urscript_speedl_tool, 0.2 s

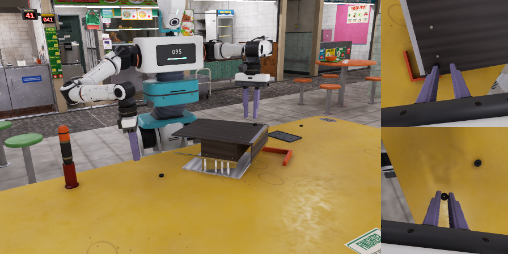R -224 441 1100, 8 100 3, 11 2 -99, 17. L 232 320 1205, -3 100 -3, -88 -1 47, 27. Base. Camera 500, -1 29 96, 100 4 0

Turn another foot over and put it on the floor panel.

speedl(in_tool([0.142, -0.094, -0.100, 0.28, 0.89, -0.22]), a=5) # right
rq_move(231) # right
speedl(in_tool([-0.021, 0.082, -0.039, -0.47, 0.72, 0.34]), a=5) # left
rq_move(202) # left
set_base([0.000, 0.000, 0.00])
